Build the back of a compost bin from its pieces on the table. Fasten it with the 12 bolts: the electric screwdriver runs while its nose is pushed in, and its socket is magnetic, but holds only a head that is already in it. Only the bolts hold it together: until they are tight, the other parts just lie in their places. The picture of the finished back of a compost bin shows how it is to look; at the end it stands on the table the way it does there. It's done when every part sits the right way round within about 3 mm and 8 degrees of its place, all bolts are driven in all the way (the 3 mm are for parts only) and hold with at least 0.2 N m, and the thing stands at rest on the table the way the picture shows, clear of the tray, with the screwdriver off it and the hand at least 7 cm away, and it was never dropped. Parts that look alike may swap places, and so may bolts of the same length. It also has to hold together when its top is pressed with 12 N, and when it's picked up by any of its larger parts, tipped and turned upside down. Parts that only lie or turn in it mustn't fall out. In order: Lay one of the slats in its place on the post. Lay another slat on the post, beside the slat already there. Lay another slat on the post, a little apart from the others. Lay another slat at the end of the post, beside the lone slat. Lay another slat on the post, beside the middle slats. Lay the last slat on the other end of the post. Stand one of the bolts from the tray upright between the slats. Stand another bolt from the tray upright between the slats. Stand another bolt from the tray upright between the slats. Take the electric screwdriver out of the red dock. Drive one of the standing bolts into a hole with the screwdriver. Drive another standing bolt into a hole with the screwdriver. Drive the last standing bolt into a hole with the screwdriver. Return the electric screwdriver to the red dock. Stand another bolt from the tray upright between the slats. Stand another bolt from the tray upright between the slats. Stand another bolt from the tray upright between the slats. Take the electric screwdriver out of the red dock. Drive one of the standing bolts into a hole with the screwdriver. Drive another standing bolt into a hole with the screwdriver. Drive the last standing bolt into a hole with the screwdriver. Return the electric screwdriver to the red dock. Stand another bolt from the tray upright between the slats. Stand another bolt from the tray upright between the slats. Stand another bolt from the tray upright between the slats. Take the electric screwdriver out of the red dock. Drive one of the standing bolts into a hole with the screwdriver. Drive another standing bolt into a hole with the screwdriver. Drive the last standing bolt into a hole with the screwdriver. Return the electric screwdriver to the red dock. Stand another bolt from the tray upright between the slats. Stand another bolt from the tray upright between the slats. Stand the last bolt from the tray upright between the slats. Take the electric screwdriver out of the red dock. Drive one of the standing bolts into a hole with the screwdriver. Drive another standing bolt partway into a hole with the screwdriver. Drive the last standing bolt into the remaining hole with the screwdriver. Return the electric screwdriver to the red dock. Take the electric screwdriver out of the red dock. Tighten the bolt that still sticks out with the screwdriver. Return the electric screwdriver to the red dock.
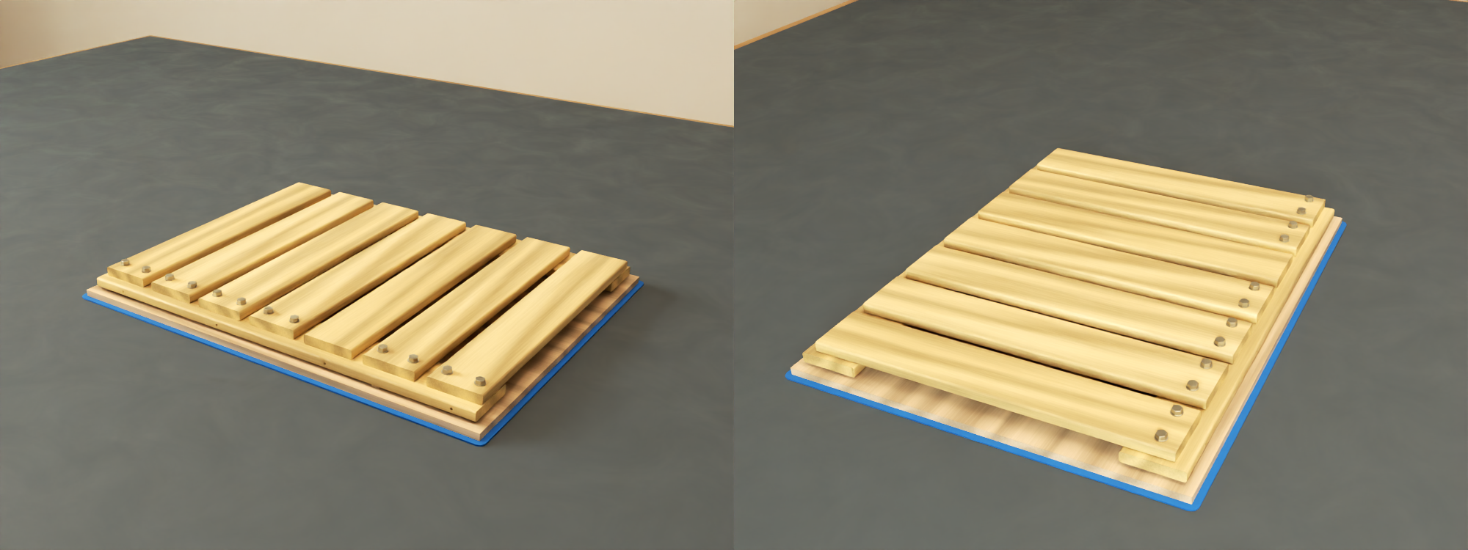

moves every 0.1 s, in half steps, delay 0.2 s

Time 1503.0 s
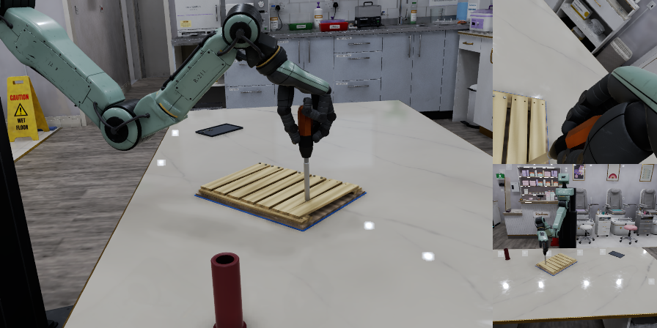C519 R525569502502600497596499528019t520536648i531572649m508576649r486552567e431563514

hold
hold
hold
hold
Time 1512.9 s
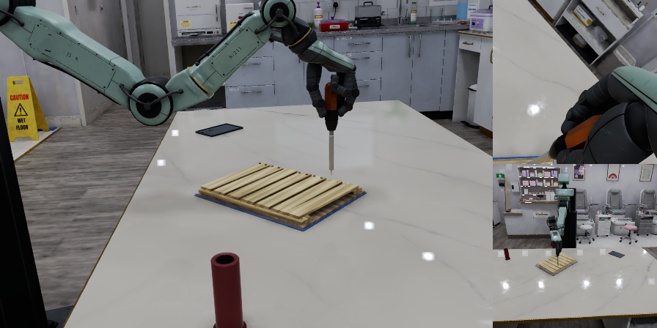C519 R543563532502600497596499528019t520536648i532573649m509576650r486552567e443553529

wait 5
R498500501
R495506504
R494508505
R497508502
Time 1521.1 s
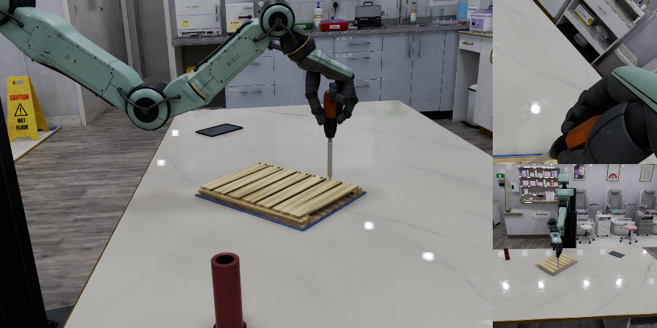C519 R543567533502600497596499528019t519536648i532572649m508576650r486552567e442555529

R498500497
hold
hold
R500498500
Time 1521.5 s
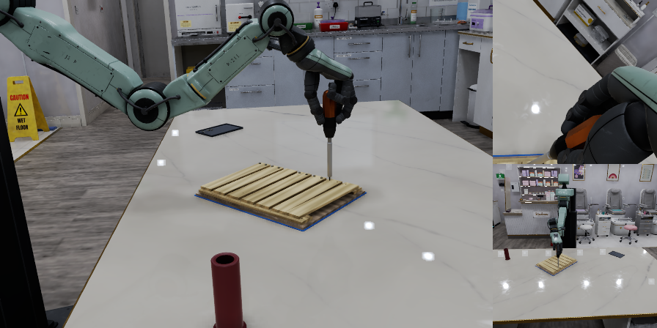C519 R542567532502600497596499528019t520536648i532572649m508576650r486552567e441556529

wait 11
Rt506539483
hold
hold
hold
Rt505539483
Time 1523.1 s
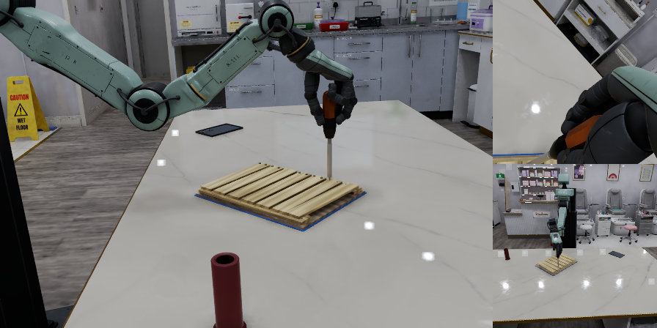C519 R542567532502600497596499528019t520536648i532572649m508576650r486552567e441556529

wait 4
R500498500
R500502500
R500506500
R500508500
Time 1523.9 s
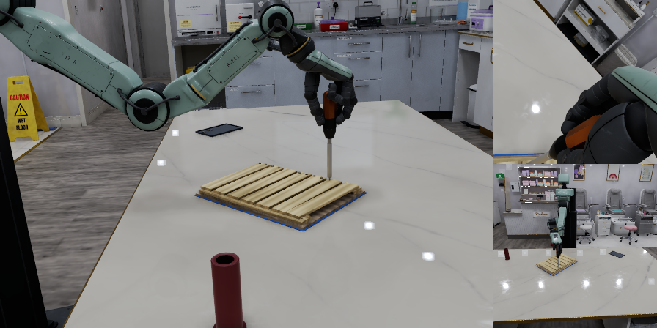C519 R542568532502600497596499528019t520536648i532572649m508576650r486552567e441556529

R498508501
R498510501
R500510500
hold
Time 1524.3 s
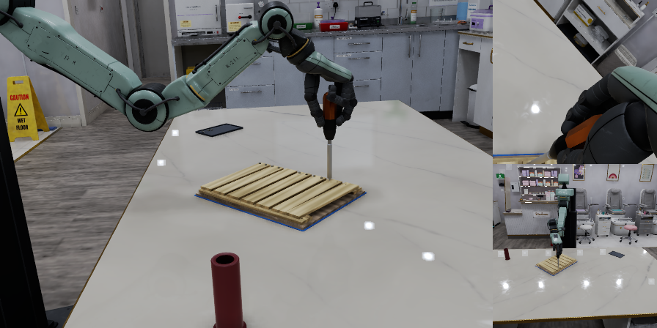C519 R542569533502600497596499528019t520536648i532573649m508576649r486552567e441556529

R499510498
hold
hold
R500510500
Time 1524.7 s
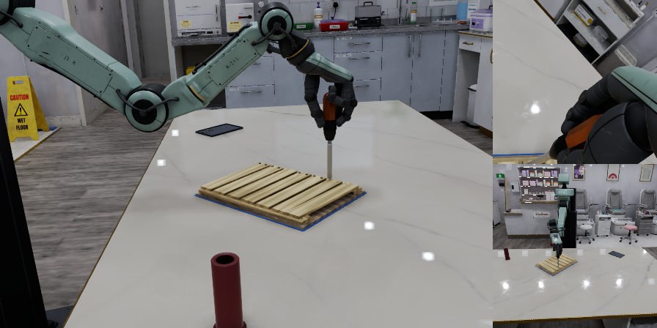C519 R542569532502600497596499528019t520536648i532572649m508576649r486552567e441556529

hold
hold
hold
R500510500
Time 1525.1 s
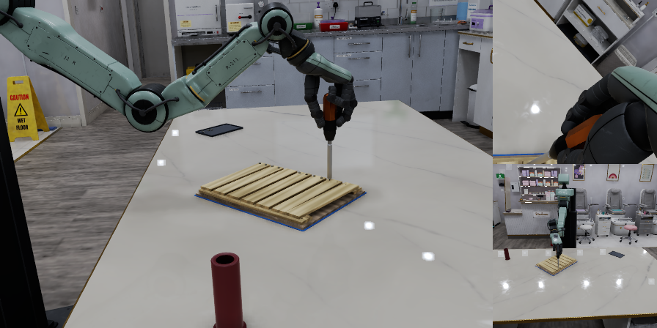C519 R542569532502600497596499528019t520536648i532573649m508576650r486552567e441556529

hold
R499510498
hold
R500512500
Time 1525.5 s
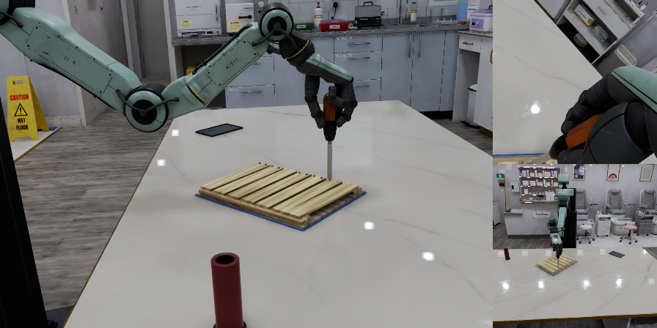C519 R542569532502600497596499528019t519536648i532572649m508576650r486552567e441557529

hold
R500510500
hold
hold
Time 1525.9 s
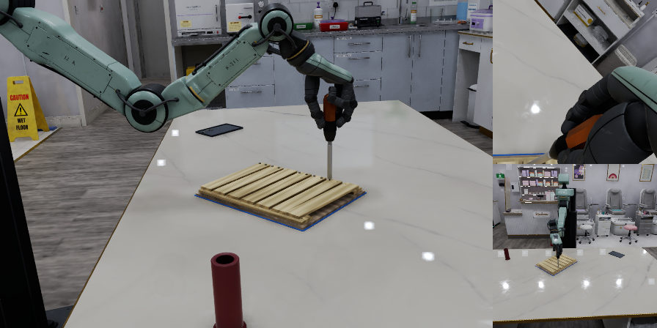C519 R542569532502600497596499528019t519536648i532572649m508576650r486552567e441557529

hold
R499510498
hold
hold
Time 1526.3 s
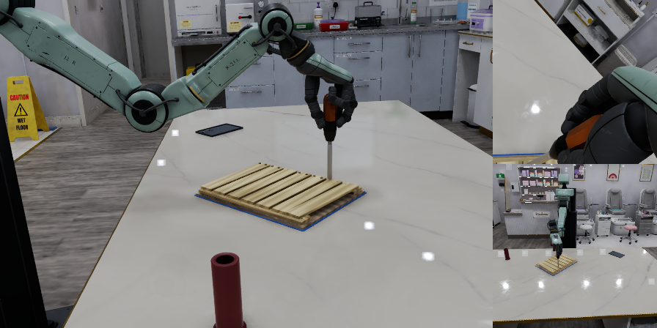C519 R542569532502600497596499528019t519536648i532572649m508576650r486552567e441557529

R500512500
hold
hold
hold
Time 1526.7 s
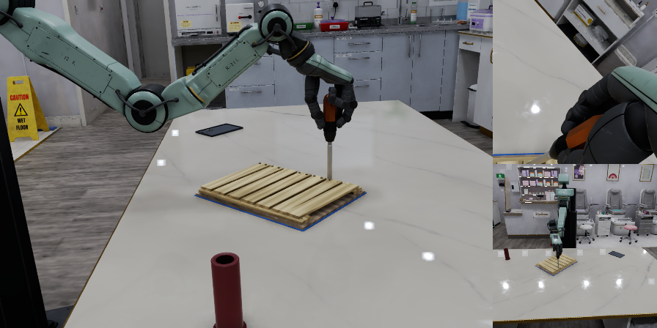C519 R542570532502600497596499528019t519536648i532572649m508576650r486552567e440557529

hold
hold
hold
hold
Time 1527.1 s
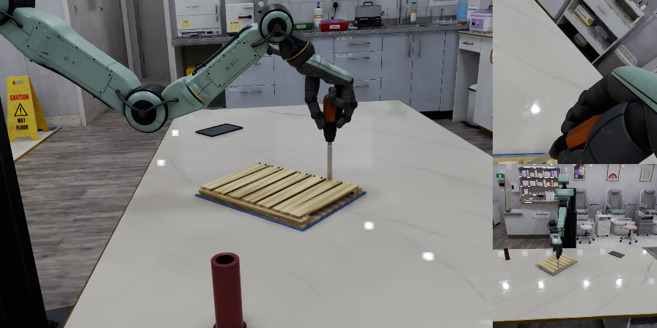C519 R542570532502600497596499528019t519536648i532572649m508576650r486552567e440557529

hold
hold
R500512500
hold
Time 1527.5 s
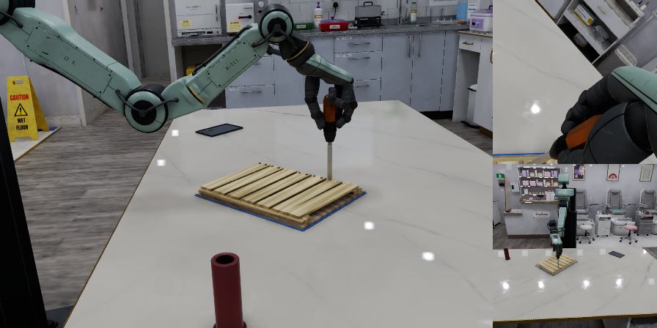C519 R542570532502600497596499528019t519536648i532572649m508576650r486552567e440557529

hold
hold
hold
hold
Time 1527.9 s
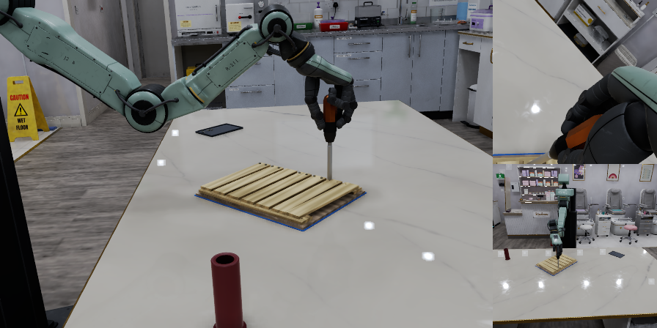C519 R542570532502600497596499528019t519536648i532572649m508576650r486552567e440557529

hold
hold
Ri495480491
hold
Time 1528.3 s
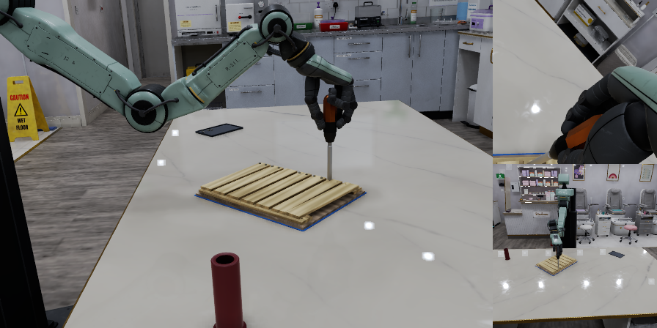C519 R542570532502600497596499528019t519536648i532572649m508576650r486552567e440557529

R499512498
Ri497480492
R500510500
hold
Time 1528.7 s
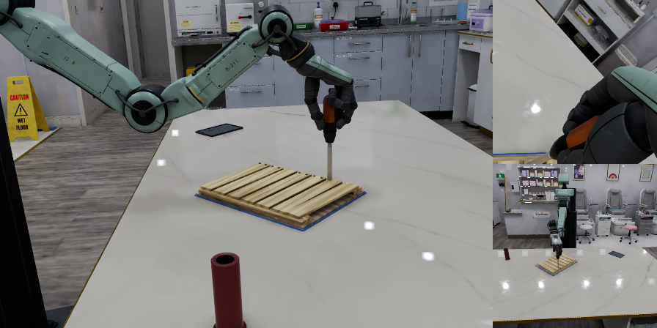C519 R542570532502600497596499528019t520536648i529573649m507576649r486552567e440557529

hold
hold
hold
hold
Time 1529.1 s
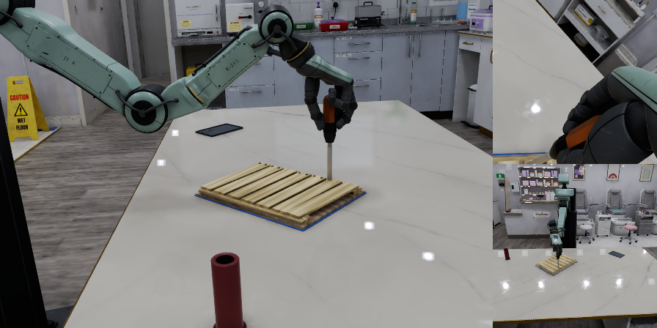C519 R542570532502600497596499528019t520536648i529573649m507576649r486552567e440557529

R500512500
Rt504539483
hold
Ri498481493
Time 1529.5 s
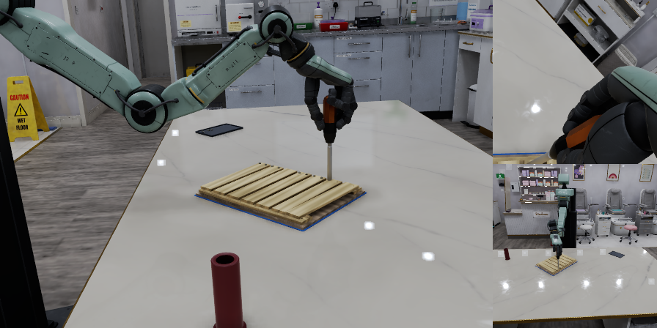C519 R542570533502600497596499528019t517536648i529573649m507576650r486552567e440557529

R499510496500502500500t518539484i498486495
Rt520540484
Ri497484493
Ri497482492
